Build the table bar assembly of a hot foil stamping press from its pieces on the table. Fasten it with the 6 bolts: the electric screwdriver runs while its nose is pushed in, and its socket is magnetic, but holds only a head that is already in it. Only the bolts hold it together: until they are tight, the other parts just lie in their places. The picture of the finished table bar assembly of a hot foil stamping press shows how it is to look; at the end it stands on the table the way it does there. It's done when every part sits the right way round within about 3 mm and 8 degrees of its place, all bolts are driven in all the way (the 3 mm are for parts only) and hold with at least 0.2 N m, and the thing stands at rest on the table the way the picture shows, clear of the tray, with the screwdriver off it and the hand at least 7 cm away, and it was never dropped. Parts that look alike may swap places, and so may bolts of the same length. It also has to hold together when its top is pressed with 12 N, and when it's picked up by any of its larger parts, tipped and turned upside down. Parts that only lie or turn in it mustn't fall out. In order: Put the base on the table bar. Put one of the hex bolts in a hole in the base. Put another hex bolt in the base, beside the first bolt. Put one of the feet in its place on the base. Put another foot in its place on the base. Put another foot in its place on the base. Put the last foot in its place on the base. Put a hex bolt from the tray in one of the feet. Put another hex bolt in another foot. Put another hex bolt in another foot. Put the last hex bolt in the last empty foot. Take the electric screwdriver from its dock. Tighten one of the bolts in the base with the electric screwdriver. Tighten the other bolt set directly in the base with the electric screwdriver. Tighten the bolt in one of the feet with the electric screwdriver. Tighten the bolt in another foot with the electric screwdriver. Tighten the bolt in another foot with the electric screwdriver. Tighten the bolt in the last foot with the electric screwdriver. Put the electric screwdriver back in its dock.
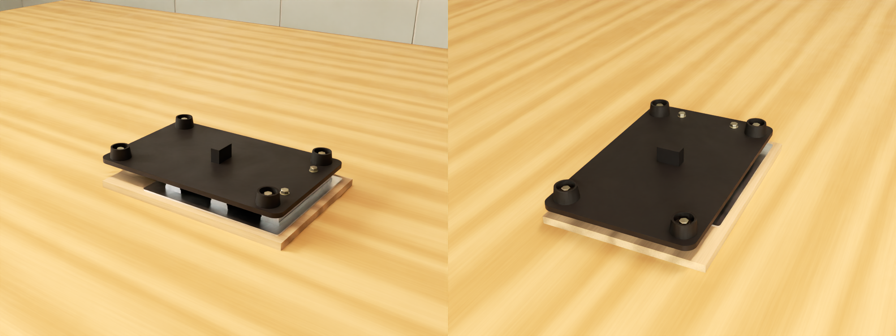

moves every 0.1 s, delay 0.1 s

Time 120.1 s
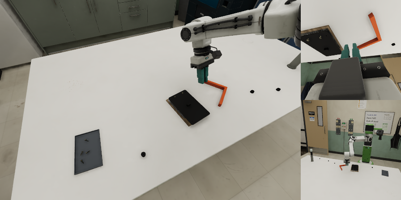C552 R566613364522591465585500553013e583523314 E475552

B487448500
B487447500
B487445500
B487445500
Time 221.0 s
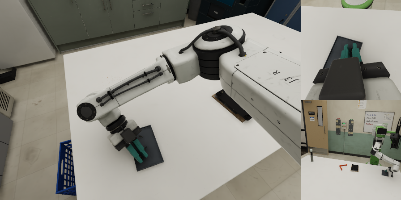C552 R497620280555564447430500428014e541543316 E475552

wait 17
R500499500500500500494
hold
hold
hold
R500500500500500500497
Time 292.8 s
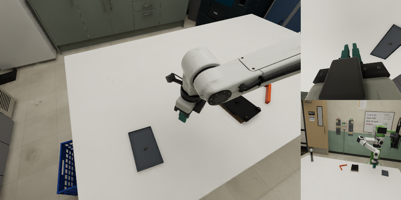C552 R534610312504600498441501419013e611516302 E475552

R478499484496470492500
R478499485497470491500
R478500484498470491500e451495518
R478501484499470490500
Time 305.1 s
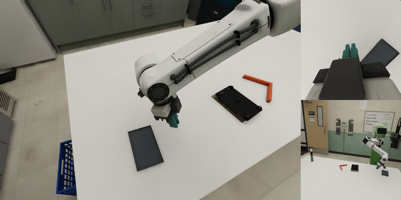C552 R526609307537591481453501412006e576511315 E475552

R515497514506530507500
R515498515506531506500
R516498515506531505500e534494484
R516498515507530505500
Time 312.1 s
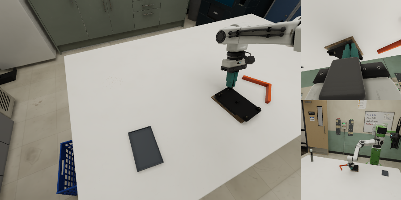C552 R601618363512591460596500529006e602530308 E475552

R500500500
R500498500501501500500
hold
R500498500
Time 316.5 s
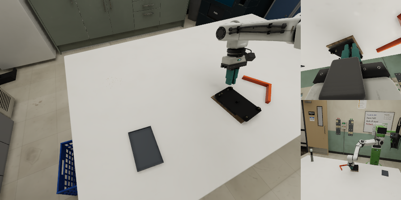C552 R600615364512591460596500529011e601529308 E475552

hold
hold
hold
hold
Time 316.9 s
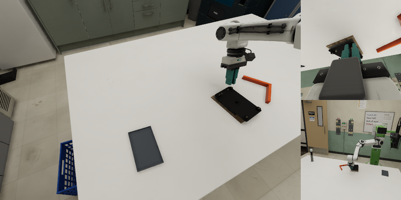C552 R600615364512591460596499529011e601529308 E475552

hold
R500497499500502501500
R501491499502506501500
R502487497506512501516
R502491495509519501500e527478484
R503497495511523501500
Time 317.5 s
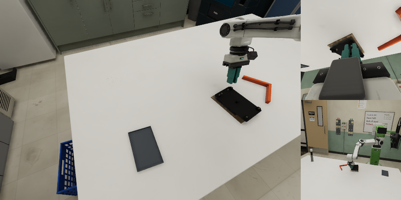C552 R600612364508593463598500520011e605526306 E475552

R502503496512524501500
R502508497512525500500e524487480
R502507499513525498500
R502508500512525497500
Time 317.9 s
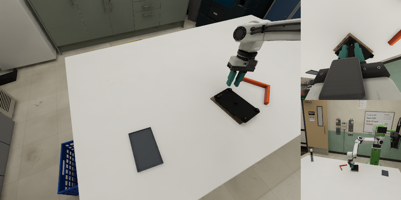C552 R601615362497598479599500485028e617521298 E475552

R502510500511524496500
R501511500510522496500
R501511500507516497500
R501510500504509498500
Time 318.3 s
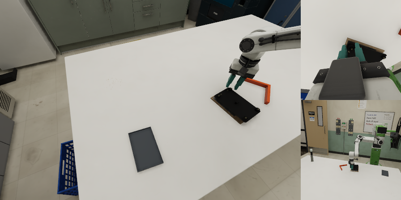C552 R602619362498600496588500452027e622516293 E475552

hold
hold
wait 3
R500500500500500500492
hold
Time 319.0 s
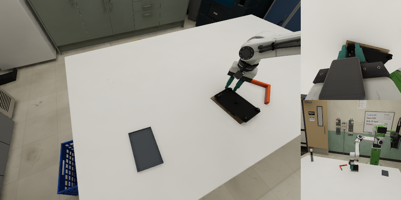C552 R602622362500600500583500445027e622516293 E475552

hold
hold
hold
R500500499500500500492
hold
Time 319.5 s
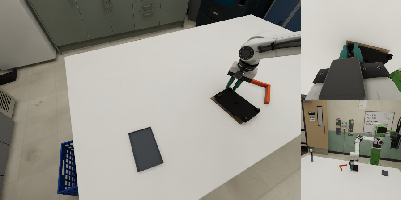C552 R602622362500600500583500445019e622516293 E475552

R500499500
R500499500
R499500499501500500493
hold
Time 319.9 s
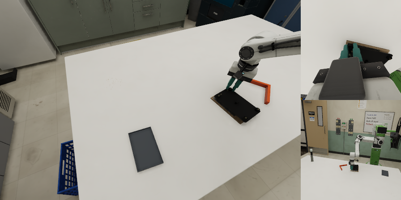C552 R602622362500600500583500445017e622516293 E475552

R500499499
R501499500
R502499500
R502500501
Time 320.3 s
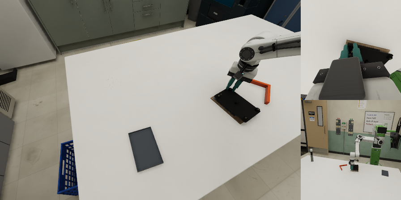C552 R602622362500600501583500445017e623516292 E475552

hold
R499499501
R498499501
hold
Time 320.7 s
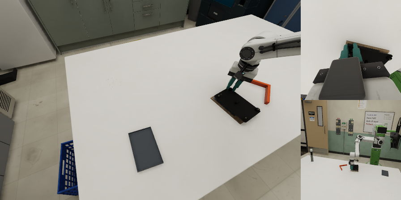C552 R603622362500600501583500445017e623516292 E475552

R499500499
hold
R500500498
R501500499
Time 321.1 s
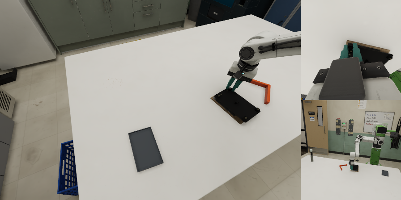C552 R602622362500600501583500445017e622516293 E475552

R501500500
R500500501
R500500501
hold
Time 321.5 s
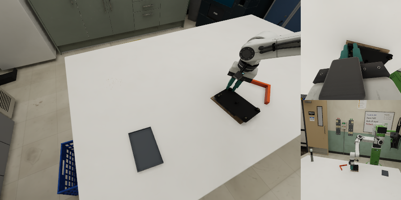C552 R602622362500600501583500445017e623516292 E475552

hold
hold
hold
hold
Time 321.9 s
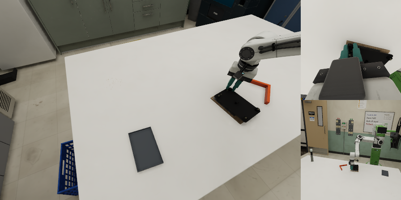C552 R602622362500600501583500445017e622516292 E475552

hold
hold
R500500500500500500515
R500500500500500500510
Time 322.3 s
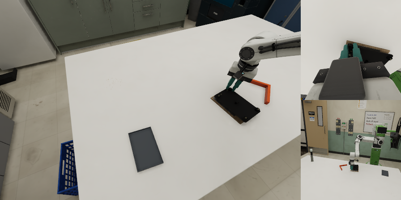C552 R602622362500600501583500445017e622516293 E475552

hold
hold
hold
hold
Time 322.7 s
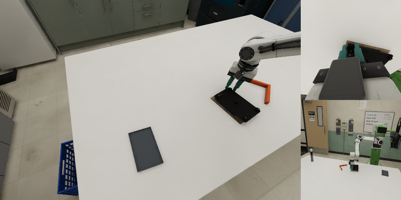C552 R602622362500600501583500445029e622516293 E475552

R502495502
R505488507
R509486514
R514490521
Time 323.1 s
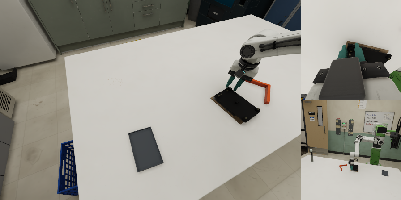C552 R603620364500600501583500445027e622516293 E475552

R513495519
R507498510
hold
hold
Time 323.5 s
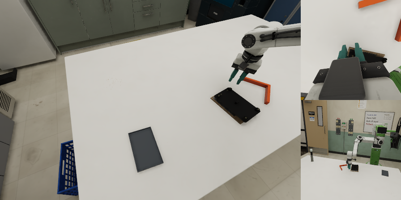C552 R608617370500600500583500445027e620519295 E475552

hold
hold
hold
hold
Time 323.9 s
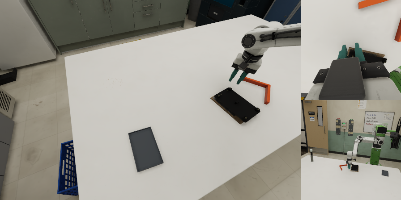C552 R608617370500600501583500445027e620519295 E475552

hold
hold
hold
hold
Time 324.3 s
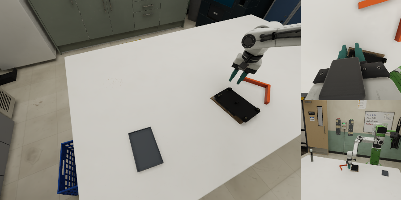C552 R608617370500600501583500445027e621519295 E475552

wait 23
R500495500
R500485501e498489500
R500474501
R499463501
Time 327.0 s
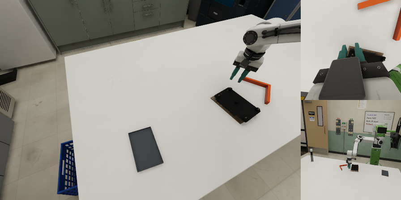C552 R608612371500600501583500445027e620516294 E475552

R499456500e500473494
R498453499
R499452499
R500453499e503483491
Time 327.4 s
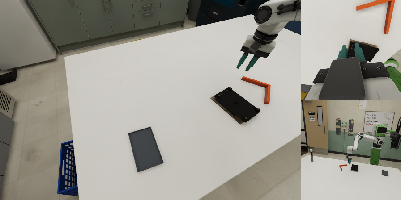C552 R607595371500600501583500445027e620506292 E475552

R500452500
R499453499e504491492
R499453499e506496493
R500454500e504498495
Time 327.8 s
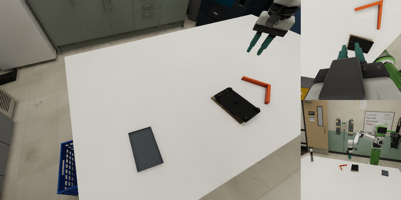C552 R607574370500600501583500445027e622498287 E475552

R501455501e502499498
R501462501
R501472500
R500486500
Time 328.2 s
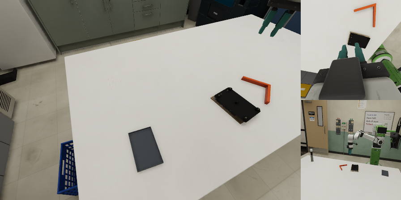C552 R608556371500600501583500445027e623497286 E475552

hold
hold
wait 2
B500499500
B499496500
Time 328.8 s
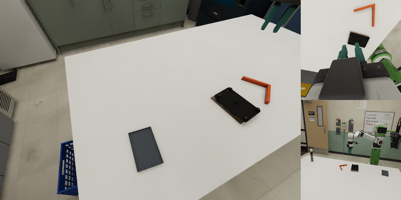C552 R608554371500600501583500445027e622496286 E475552

B499491500
B498487500
B498484500
B497480500
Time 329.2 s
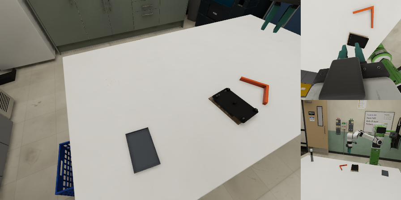C552 R608555371500600501583500445027e622496285 E475552

B496476500
B496472500
B496469500
B495466500
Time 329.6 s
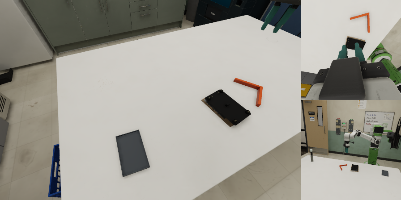C552 R608554371500600501583500445027e622496286 E475552

B494462500
B494459500
B494457500
B494454500
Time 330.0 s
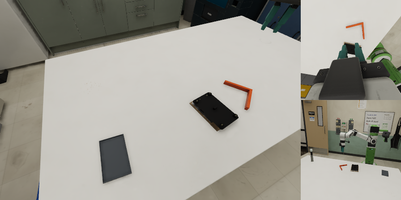C552 R608555371500600501583500445027e622496286 E475552

B493452499
B492450499
B492448500
B493447500
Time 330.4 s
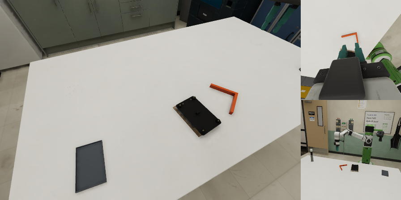C552 R608554371500600501583500445027e622496286 E475552

B492446500
B492445500
B492444500
B492443500
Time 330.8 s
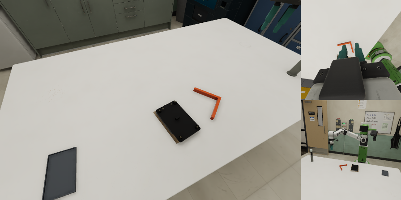C552 R608554371500600501583500445027e622496286 E475552

B492444500
B492444500
B492445500
B492446499
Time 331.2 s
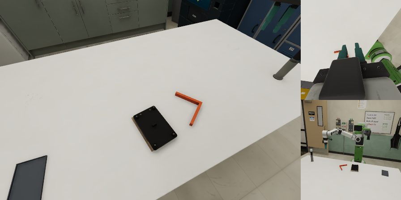C552 R608554371500600501583500445027e622496286 E475552

B492447499
B492448500
B493450500
B493452500
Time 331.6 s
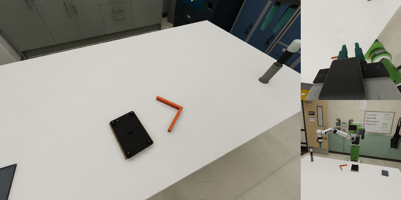C552 R608554371500600501583500445027e622496286 E475552

B493454500
B494457500
B494460500
B495462500
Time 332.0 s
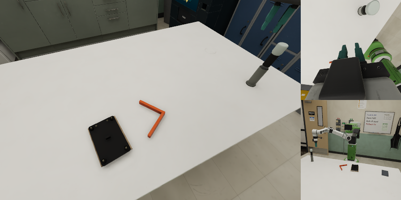C552 R608555371500600501583500445027e622496286 E475552

B495465500
B495469500
B496473500
B497476500
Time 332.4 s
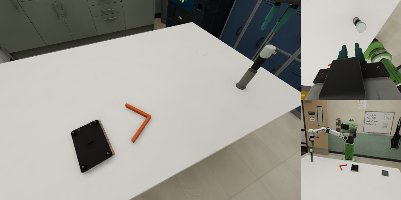C552 R608555371500600501583500445027e622496286 E475552

B497480500
B497484500
B498488500
B499492500
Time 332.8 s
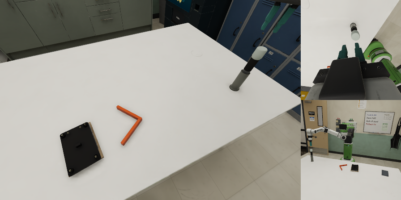C552 R608554371500600501583500445027e622496286 E475552

B500496499
hold
hold
hold
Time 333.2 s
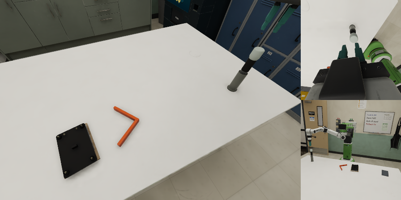C552 R608555371500600501583500445027e622496286 E475552

hold
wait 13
R500499500
R500491500500498500500e501501500
R500480499500495500530e501503500
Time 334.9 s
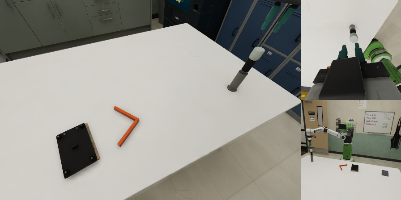C552 R608554371500600501583500445027e622496286 E475552

R501470498500488500500
R502465496500480500500
R503478493500474500500
R504502489500473500500
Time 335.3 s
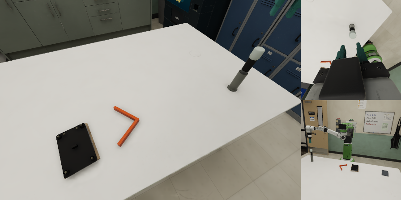C552 R608541370500600501594500465040e622495285 E475552

R504522490500473500500e514512491
R504530491500472500500
R504535493499473499500
R503535495500475500500
